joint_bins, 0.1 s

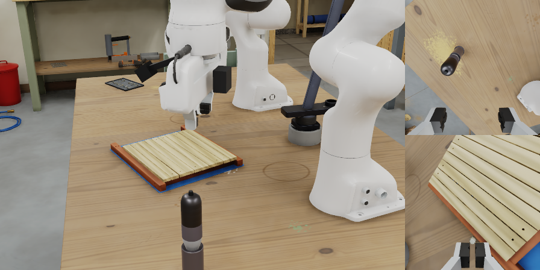R joints 52 6 -7 154 98 30 -103, 333 -62 99, -8 60 -80, 80 -44 -41, 6. L joints -7 -23 -17 142 -7 61 -50, 438 542 330, 0 0 -100, -50 -86 0, 60. Camera 587 1299 625, -18 -90 -40, -98 21 -2

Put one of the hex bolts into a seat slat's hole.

148 133 119 120 124 126 119 0 128 128 128 128 128 128 128 190
